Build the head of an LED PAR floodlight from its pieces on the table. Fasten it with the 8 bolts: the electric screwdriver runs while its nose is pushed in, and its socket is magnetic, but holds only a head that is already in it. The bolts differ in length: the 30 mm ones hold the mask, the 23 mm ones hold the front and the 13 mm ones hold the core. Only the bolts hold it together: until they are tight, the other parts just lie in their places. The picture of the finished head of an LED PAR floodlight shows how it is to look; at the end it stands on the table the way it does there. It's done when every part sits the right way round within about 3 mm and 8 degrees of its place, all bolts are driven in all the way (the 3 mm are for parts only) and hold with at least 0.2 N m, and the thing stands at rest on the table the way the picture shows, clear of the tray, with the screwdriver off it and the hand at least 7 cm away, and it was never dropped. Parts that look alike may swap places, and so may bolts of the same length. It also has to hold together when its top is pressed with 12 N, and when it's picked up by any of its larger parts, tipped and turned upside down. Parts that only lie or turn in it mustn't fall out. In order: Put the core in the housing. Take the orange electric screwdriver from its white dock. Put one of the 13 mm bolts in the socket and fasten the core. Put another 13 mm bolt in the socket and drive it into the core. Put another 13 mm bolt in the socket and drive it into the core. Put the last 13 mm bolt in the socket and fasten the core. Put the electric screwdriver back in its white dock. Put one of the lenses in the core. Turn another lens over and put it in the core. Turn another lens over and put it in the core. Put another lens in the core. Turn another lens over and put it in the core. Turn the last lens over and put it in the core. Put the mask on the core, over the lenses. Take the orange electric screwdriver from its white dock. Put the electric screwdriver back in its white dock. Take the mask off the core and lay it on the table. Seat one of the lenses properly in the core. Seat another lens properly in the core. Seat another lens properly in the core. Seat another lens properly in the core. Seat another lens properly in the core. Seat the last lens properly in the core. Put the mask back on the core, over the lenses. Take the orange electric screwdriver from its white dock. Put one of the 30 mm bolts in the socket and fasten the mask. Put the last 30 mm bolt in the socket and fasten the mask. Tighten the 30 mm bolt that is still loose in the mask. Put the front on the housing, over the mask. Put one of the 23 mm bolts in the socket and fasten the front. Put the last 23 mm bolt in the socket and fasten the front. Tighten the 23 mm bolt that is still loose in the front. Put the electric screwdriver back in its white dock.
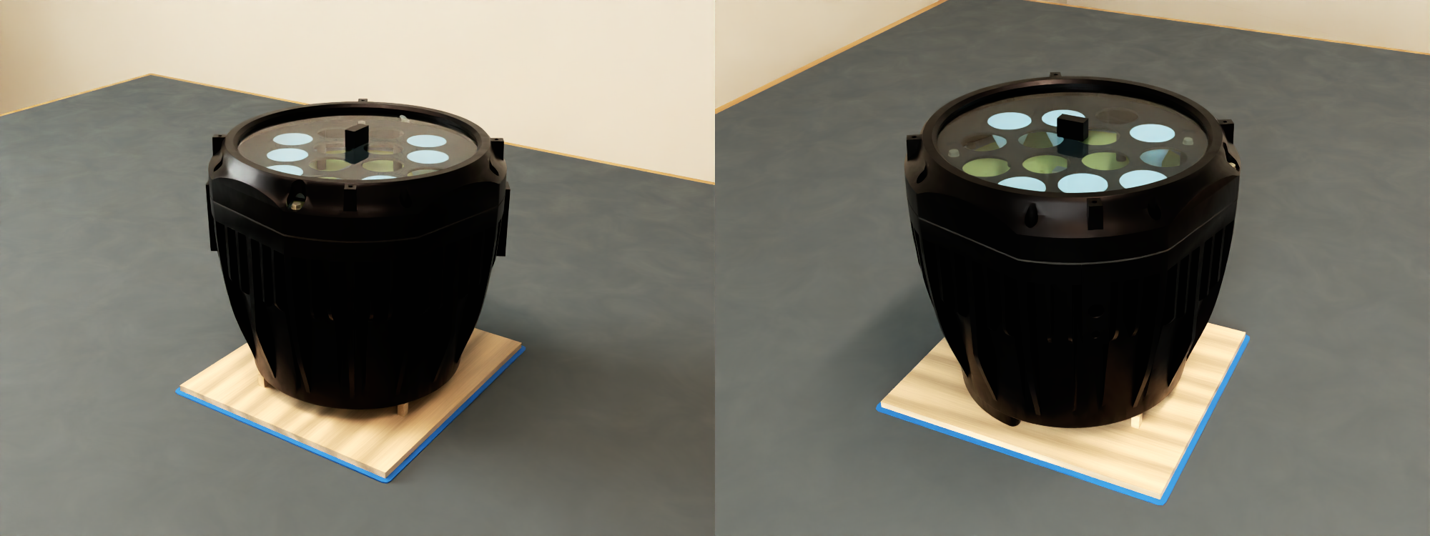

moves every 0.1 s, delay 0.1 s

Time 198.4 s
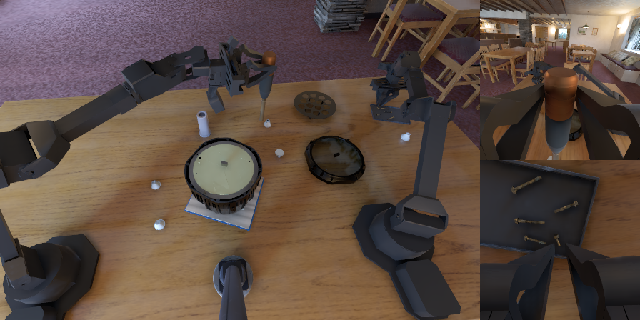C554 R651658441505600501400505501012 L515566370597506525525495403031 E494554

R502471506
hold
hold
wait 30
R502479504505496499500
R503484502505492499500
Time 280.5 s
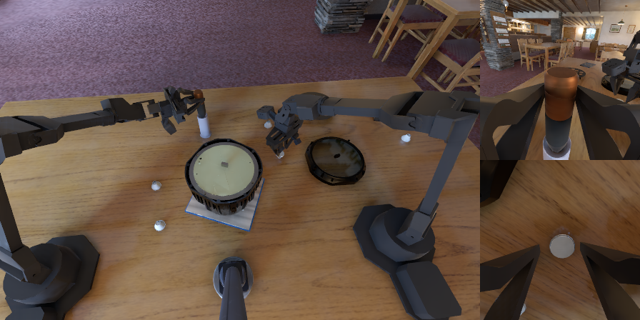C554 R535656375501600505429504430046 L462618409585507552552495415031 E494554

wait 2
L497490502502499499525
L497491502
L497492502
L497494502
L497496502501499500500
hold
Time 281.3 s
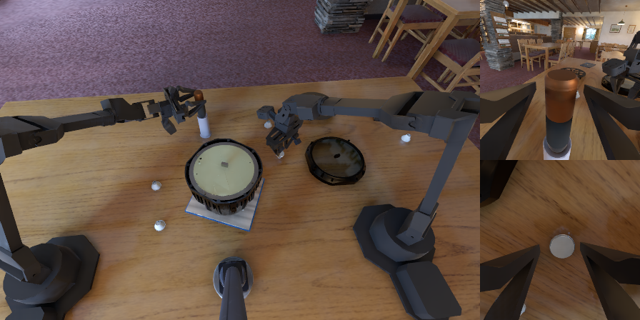C554 R535656375501600505429504430046 L462618409585507552553496415056 E494554

hold
hold
hold
L498493501
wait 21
R495496501 L496489500502500499500
R492496501 L491482498504499498500
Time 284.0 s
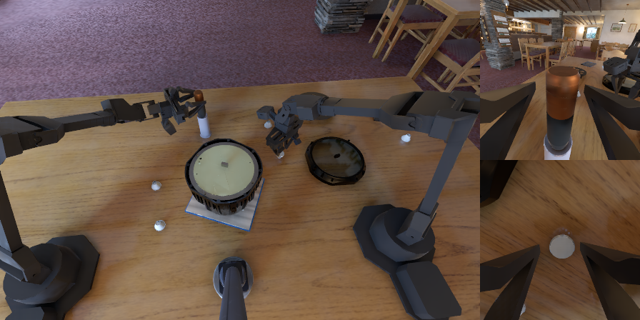C554 R535656374501600504429504430046 L462619409585508553553496415056 E494554

R491500501 L484476495505499498500
R492507500 L476472491
R494509500 L473465485506501498500
R496507500 L476464477505503500500
R498503499501500501496 L487461467506508502500
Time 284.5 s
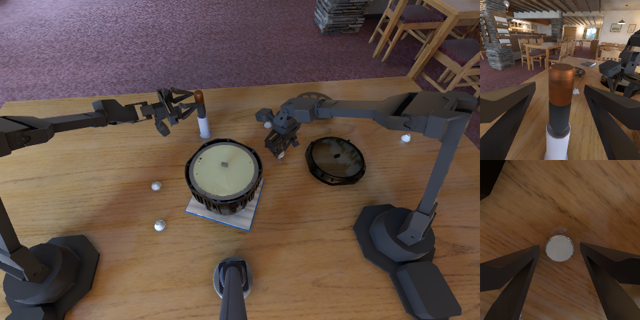C554 R534660374501600505429504429046 L455617405585507552552497415056 E494554

L505458456508513505500
R497498499501500501496 L521458448510518507496
L530462444512521509500
R497497499501500501496 L536467438513524510496
L536473433515526511500
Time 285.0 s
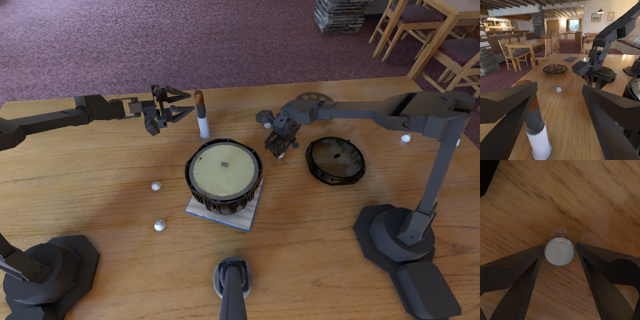C554 R534661374500600505429504430034 L461608388593514533532510406048 E494554

R497496499501500501496 L533477427516528512500
L528481422517529513500
R497496500501500501496 L523485419517531514500
L518488418517532515500
L512491418518532517503
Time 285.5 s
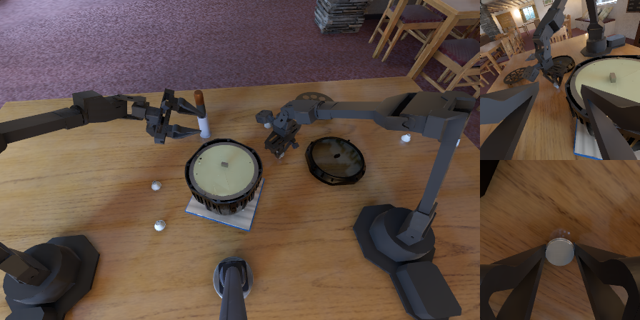C554 R534661374500600505429504430031 L471606359596529499490531405048 E494554

L505494417519533518500
L496497418521534520500
L486502421522534521496
L476506428523533523500
L467509437524532524500
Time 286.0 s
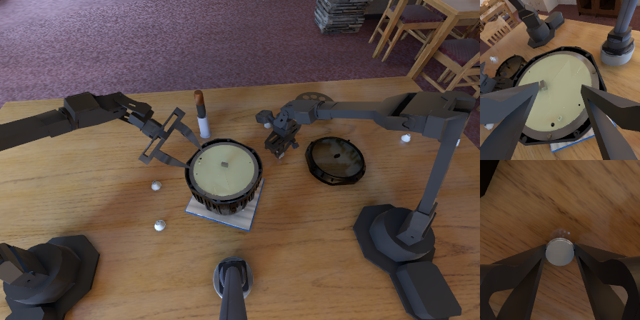C554 R534661374500600505429504430031 L470609329576558471441542431047 E494554

L462515447525531525500
L460524459526529524500
L459534469527528522500
L459545477527528521500
L459550484526527519503
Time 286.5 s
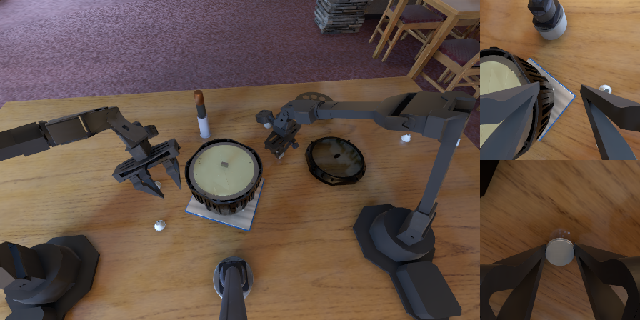C554 R534661374500600505429504430031 L455621313538588472409531474047 E494554

L462549488525527517500
L465547492522526514500
L469546495519525513496
L474546497516522511500
L482543499512517508500
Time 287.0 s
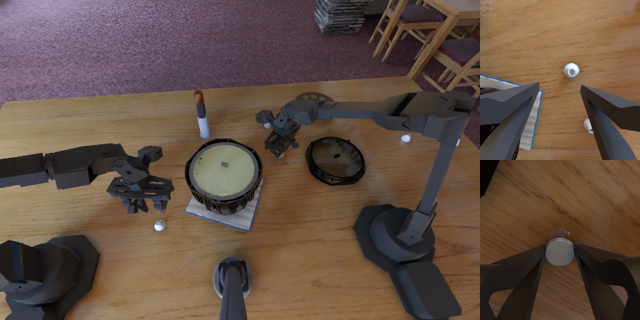C554 R534661374500600505429504430031 L442640309512598488402514510046 E494554

L489539499508511505500
L495531499
L498522499
L500513500501502500500
L501507500
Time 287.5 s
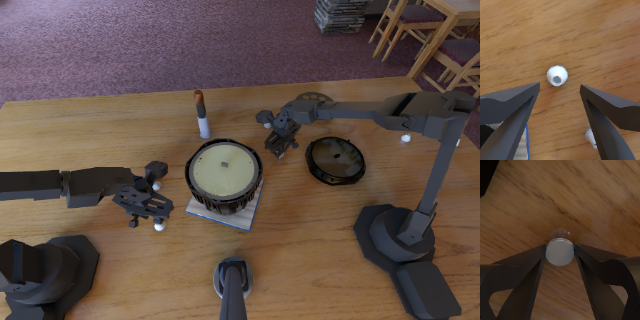C554 R534661374500600505429504430031 L438654309505600495403506522046 E494554

hold
hold
hold
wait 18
R496489501 L502502499
R494480502502500503500 L503506497
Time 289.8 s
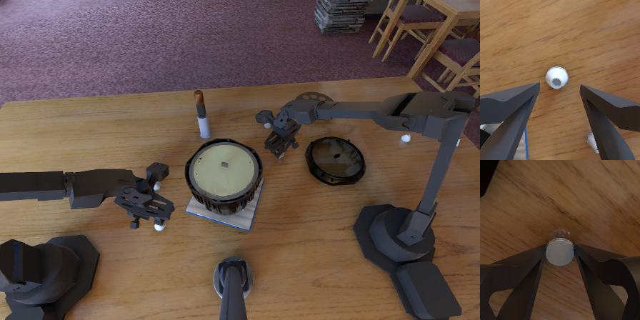C554 R534661374500600505429504430031 L438655309505600495403506523046 E494554

R492469503503499503500 L504510496
R487457504 L504512495
R480443503504497505500 L503514497
R474433500504496504500 L501516500
R468428497503494503500 L500514501
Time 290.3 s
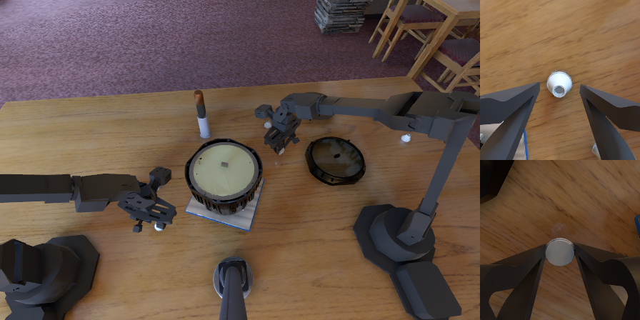C554 R532653374501600504429504429031 L439660308505600496403506524046 E494554

R464427494502493502500 L500509501500500499496
R464427489501492502500
R465428484501492502500 L500500502500500499496
R464435478501491502500
R460443471501489502500 L501499502501500500496
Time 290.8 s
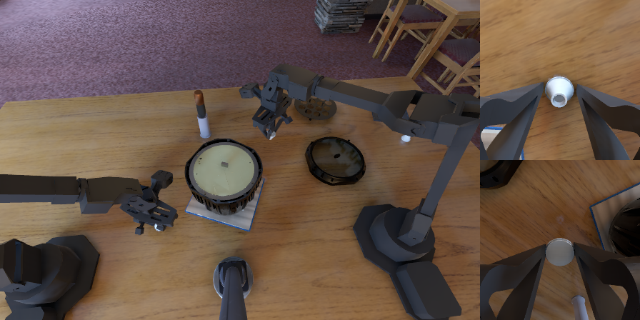C554 R520629371501600504436504423031 L439663308505600495403506524038 E494554

R454453461500486502500
R447461450500483502500 L501499502501500499496
R446468441500481502500
R449472436500481502500 L502498501500500499496
R455475433500481502500
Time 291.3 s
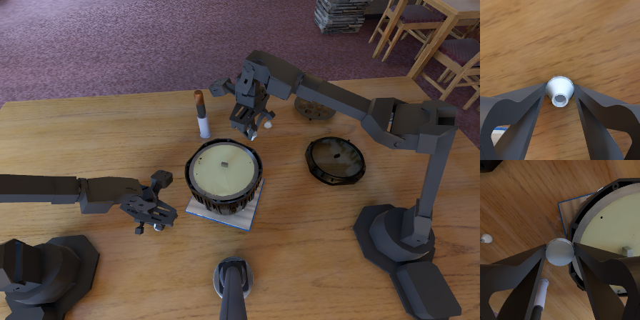C554 R503615354500600503452503413031 L438663308505600495403505524031 E494554

R462477433500482501500
R468483437500483502500
R474491443500485502500
R482498455500489503500
R491503467500493503500
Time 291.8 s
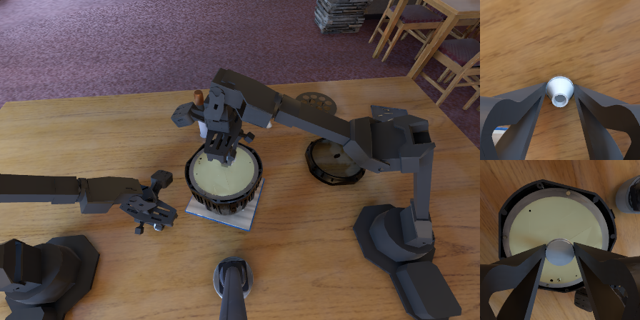C554 R489612330501600502472503404031 L438663308505600495403505524031 E494554

R497506479500496503500
R501507487
R502499492
R502493495
R502488496
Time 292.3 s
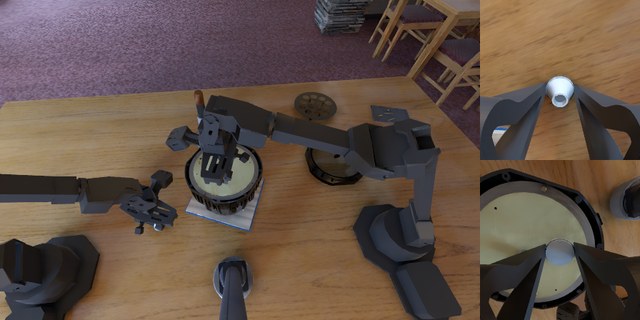C554 R488620323502600502477502403031 L438663308505600495403506524031 E494554

hold
hold
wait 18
R501484497
R502486496
R502487496
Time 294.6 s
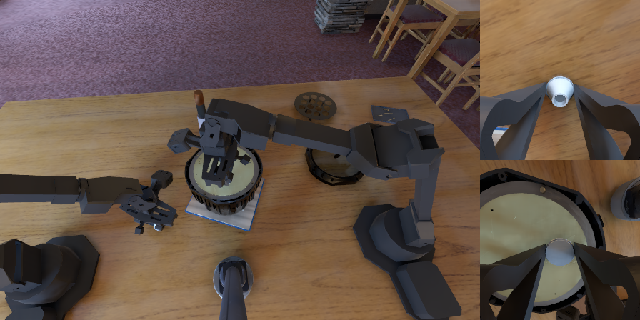C554 R488621323502600502477502403031 L438663308505600495403506524031 E494554

R502487496
hold
hold
hold
hold
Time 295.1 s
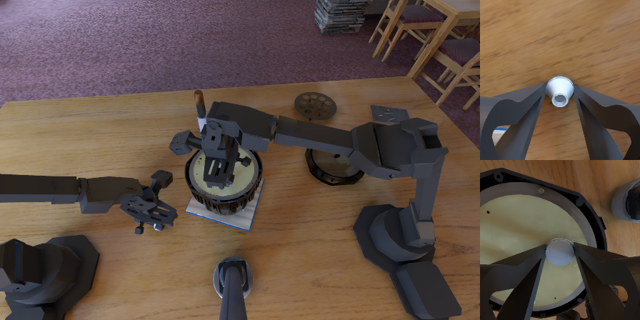C554 R488622322502600502477502403031 L438663308505600495403506524031 E494554

hold
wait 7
R500482497501500505515
R500482497501500505514
hold
hold
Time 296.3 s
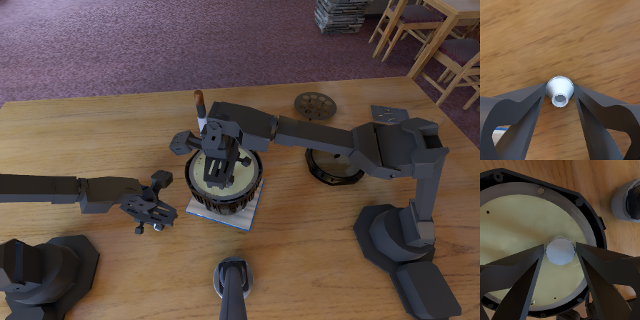C554 R488622322501600502477502403041 L438663308505600495403506524031 E494554

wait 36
L504494502501500498500
R498482497 L506486503502500497500
R498481498 L508476505503501495500
R498479498500500503500 L511464508505502492500
R497475499500501503500 L515453514509504487500
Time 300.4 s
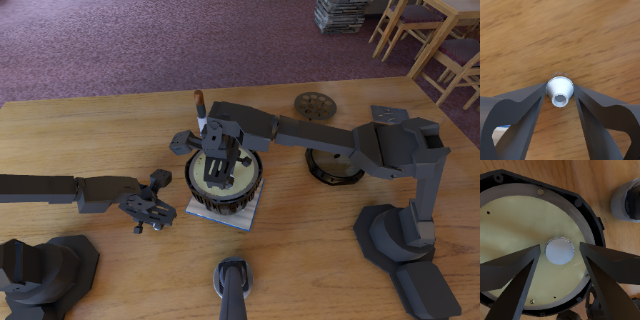C554 R489621322501600502477502403045 L438661308505600496403506524031 E494554

R498472502499502503500 L518443519513506481500
R498471506494504503500 L518436525518507476500
R499469510488507504500 L516431528522507473500
R500469519479511505500 L513427529526507471500
R501472528471513507504 L508425527528507472500
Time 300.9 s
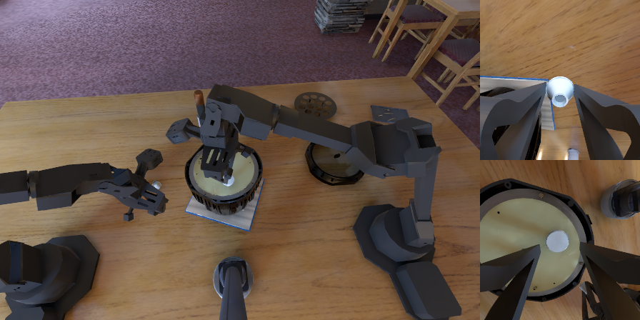C554 R488614322500600494474494404045 L444640315530594512410524535031 E494554

R501477536464514510500 L507423526529507473500
R502482542461514512500 L510421527530505474500
R503484545461515515497 L518426533529504476500
R503484545464515517500 L528435541528503478500
R503482547466517519500 L538442550527501481500
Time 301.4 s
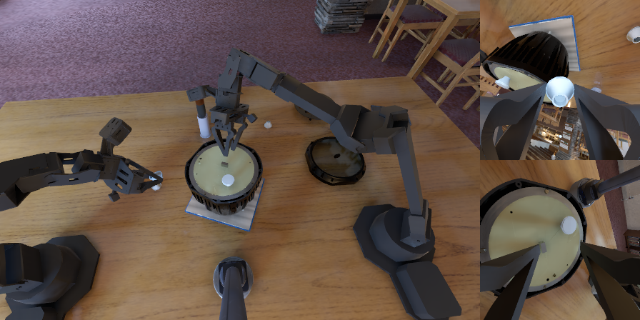C554 R489608339481582446460443428046 L449612327563566541425535557031 E494554

R504481552466519521500 L545450556525500482500
R508478558467521523500 L549458558524499484500
R512474564469523524500 L550462560524499485500
R517472565472524523500 L548465561524498485500
R518471563475523522500 L546467561525498485500
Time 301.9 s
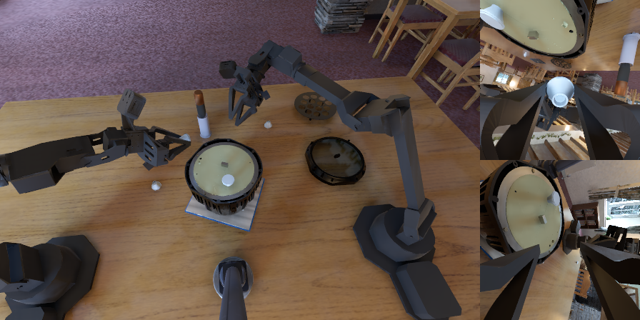C554 R492604359448548429465412467046 L466601345572541556432531566031 E494554

R517470551480520521500 L543469562527497485500
R513467538487516518500 L541470561529496484500
R505470521492511514500 L535473559528495484500
R497473505496507511500 L529477554527494484500
R493477495 L521481544523495487500
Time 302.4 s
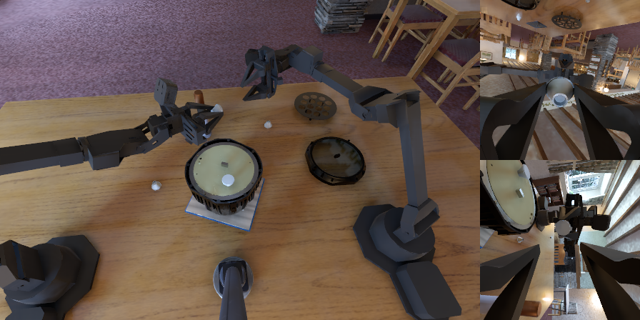C554 R497597377424516437481402497046 L484594370574504567433517572031 E494554

R493480491 L513483532518496490500
R494478489 L507483520512497493500
L502483512508498495500
R499478491
hold
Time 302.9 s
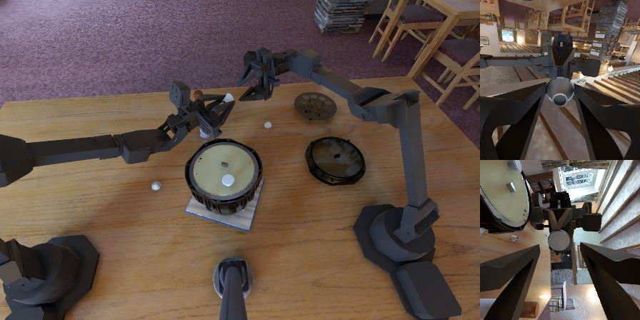C554 R495597376423514438482402500046 L488594377572490569432512572031 E494554

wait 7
R499479492
R495480488
R490481484
R487480481503499504500
R486480480
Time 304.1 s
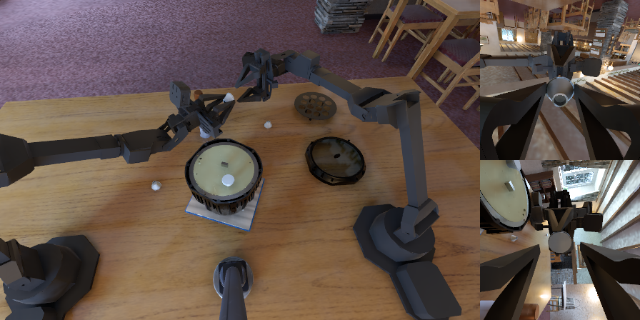C554 R493598375423514438482402500046 L488594377572489569432512572031 E494554

R487479480
R490479483
hold
R498478491503500504496
hold
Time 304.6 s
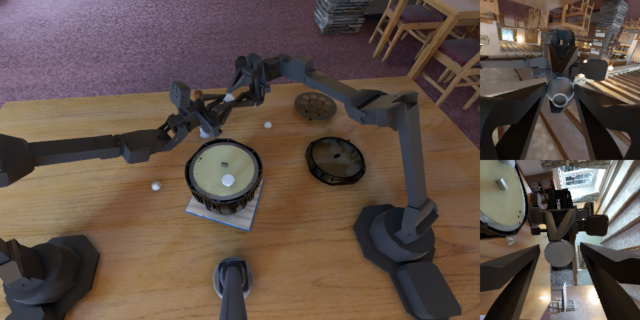C554 R488598370423514437482402500042 L488594377572489569432512572031 E494554

R502478494503500504496
hold
R502478494503500504496
hold
R501478495504500504496
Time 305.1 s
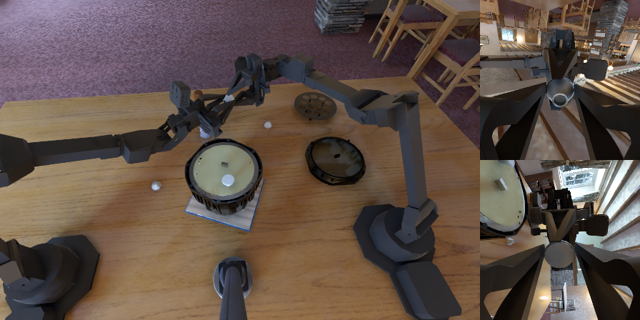C554 R488598370423514438482402500034 L488594377572489569432512572031 E494554

hold
R501478495504499504496
hold
hold
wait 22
L498487503502500497515
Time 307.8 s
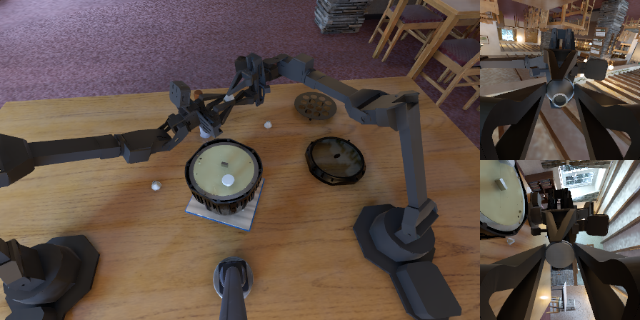C554 R488598370423514438482402500031 L488594378572489569432512573031 E494554

hold
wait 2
R501479495
hold
L496485500503499498500
L491483496
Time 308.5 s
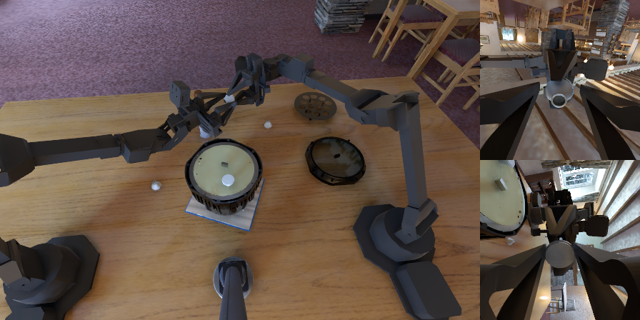C554 R488598370423514438482402500031 L488594378572489569432512573046 E494554

R502481496 L485483491
R503487500503499502500 L478484486501499500500
R504493498505498500500 L471485484497499503500
R503498491509494496500 L465491484492498509500
R501505481514490492500 L459498484486498515500
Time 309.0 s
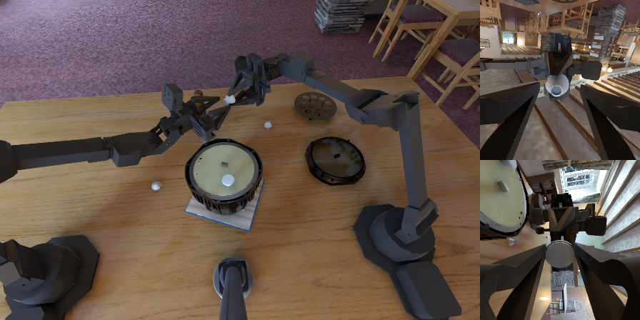C554 R489599369425518436480402497031 L481595373572496569431512572046 E494554

R498511468521484487500 L453503481480498521500
R495516459527480483500 L448506477476498525500
R495516456533479481500 L442508470474498526500
R497513460536480480500 L441512466474498525500
R501507468539482480500 L443517463475499524500
